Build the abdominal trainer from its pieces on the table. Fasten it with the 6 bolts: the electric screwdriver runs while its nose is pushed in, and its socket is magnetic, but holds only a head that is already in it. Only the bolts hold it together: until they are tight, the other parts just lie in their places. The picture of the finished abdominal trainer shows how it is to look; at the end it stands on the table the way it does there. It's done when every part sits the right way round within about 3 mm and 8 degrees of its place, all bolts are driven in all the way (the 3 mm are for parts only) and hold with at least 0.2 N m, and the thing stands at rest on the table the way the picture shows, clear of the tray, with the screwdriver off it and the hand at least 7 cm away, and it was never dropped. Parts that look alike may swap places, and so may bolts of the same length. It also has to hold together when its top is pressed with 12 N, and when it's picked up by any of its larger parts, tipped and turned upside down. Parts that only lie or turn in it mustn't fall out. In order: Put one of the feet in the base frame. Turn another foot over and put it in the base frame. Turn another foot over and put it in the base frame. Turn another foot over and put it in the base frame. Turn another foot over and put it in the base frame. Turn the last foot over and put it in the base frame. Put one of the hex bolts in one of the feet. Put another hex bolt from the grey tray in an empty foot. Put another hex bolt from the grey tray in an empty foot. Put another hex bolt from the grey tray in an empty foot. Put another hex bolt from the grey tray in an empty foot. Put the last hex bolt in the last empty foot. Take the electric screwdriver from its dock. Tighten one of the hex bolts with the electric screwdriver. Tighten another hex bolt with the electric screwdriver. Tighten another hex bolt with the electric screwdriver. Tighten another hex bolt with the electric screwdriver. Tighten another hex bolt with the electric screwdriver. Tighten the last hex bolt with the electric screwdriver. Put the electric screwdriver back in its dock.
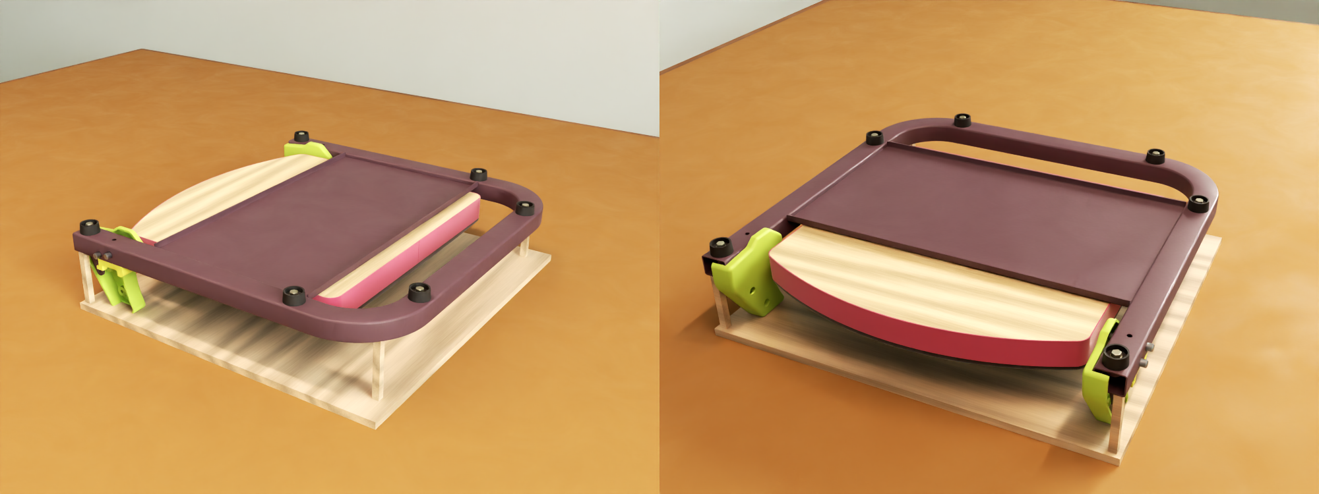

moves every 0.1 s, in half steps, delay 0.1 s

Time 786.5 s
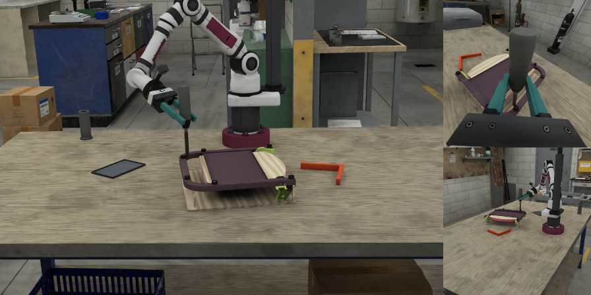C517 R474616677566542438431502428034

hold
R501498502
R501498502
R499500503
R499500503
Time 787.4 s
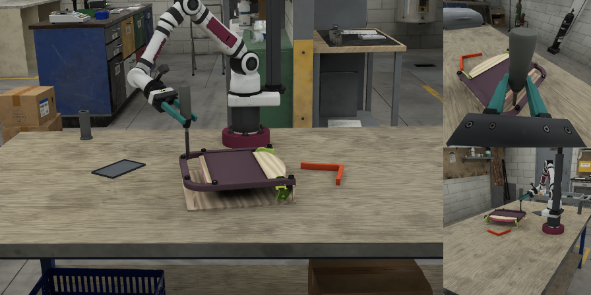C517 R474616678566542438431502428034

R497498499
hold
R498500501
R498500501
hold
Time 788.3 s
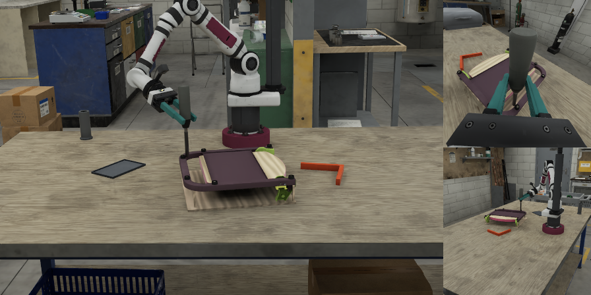C517 R473616678566542438431502428034

hold
hold
hold
hold
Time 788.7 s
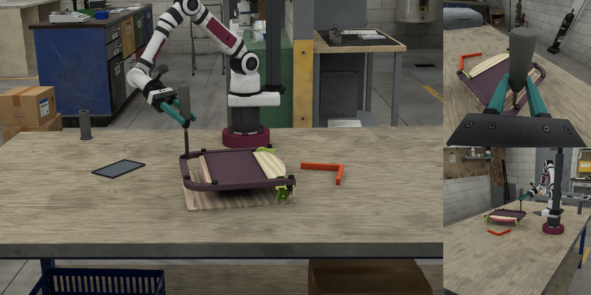C517 R473616678566542438431502428034

hold
hold
hold
hold
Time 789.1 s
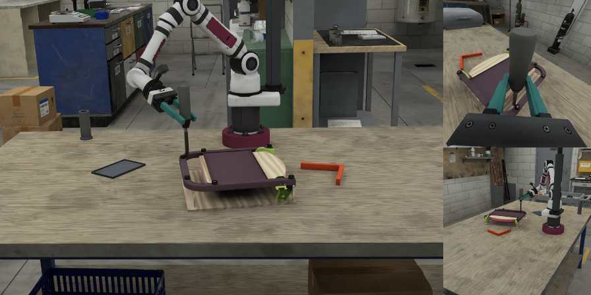C517 R473616678566542438431502428034

hold
hold
hold
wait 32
R497498499
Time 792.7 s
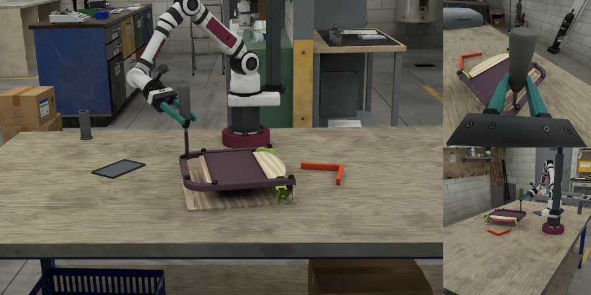C517 R473616678566542438431502428034

hold
hold
R500500500
hold
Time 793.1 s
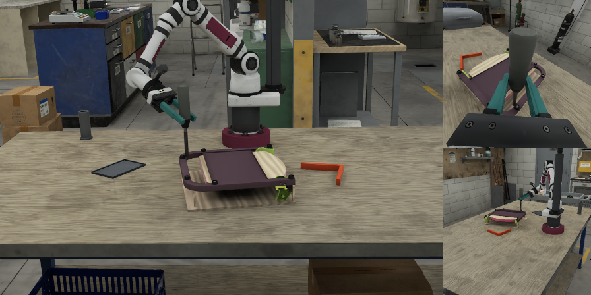C517 R473616678566542438431502428034

hold
hold
hold
hold
hold
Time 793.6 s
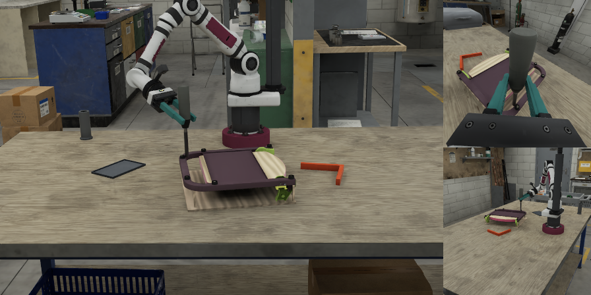C517 R473617678566542438431502428034

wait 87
R500498500
R502494499
R504490500
R504488500
R501488502
R500488500
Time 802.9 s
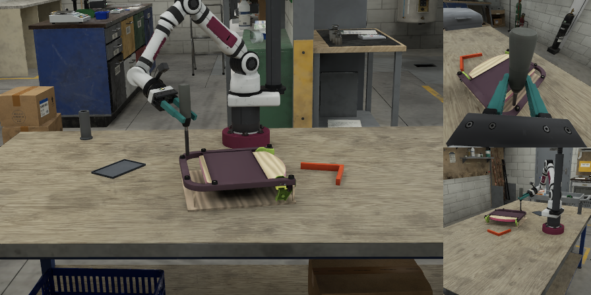C517 R474615678566542438431502428034

R497488499
R496490500
R491494501
R490496499
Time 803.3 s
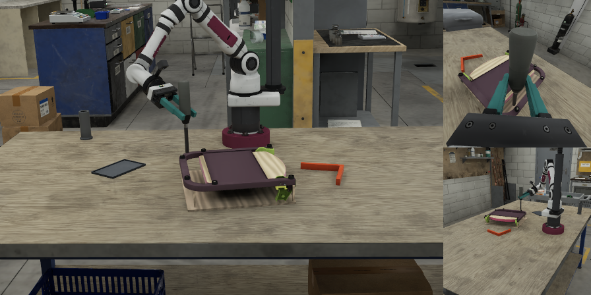C517 R473613678566542438431502428034

R489498497
R487500498
R487502498
R491504501
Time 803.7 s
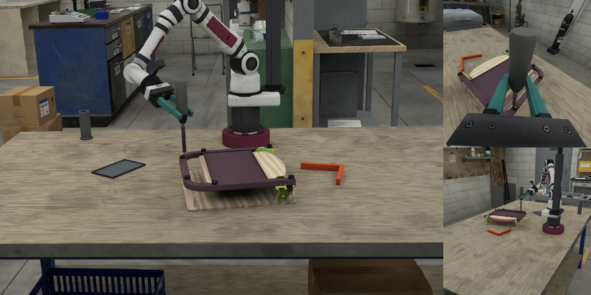C517 R471613678566542438431502428034

R494504501
hold
hold
R500500500
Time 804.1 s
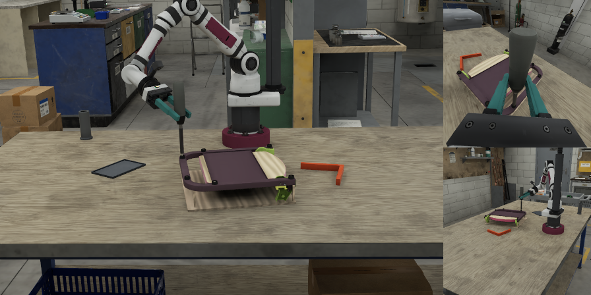C517 R470614678566542438431502428034

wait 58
R499500498
hold
hold
hold
R500500500
hold
hold
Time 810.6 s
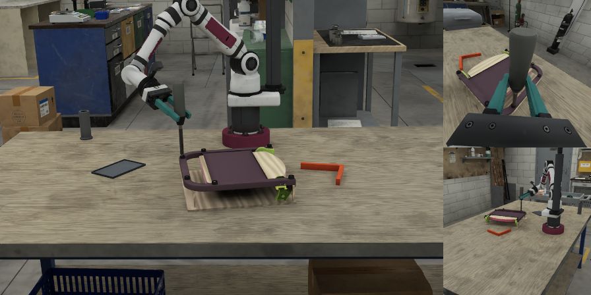C517 R470614678566542438431502428034

R500498500
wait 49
R500500500
hold
R500502500
hold
hold
R500500500
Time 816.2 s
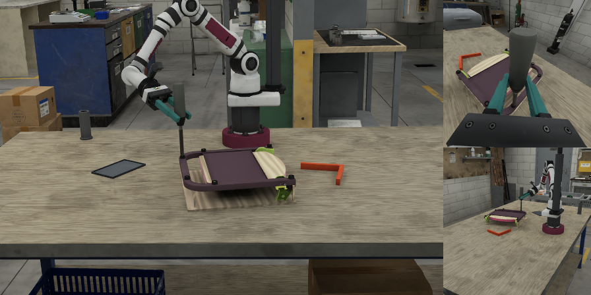C517 R470615677566541438431502428034

R500502500
hold
R500502500
hold
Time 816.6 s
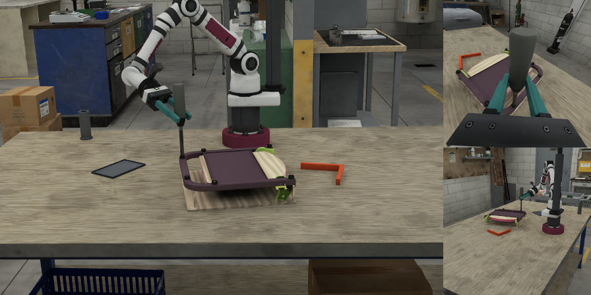C517 R470615677566541438431502428034

hold
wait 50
R501500502
R502500503
R500500504
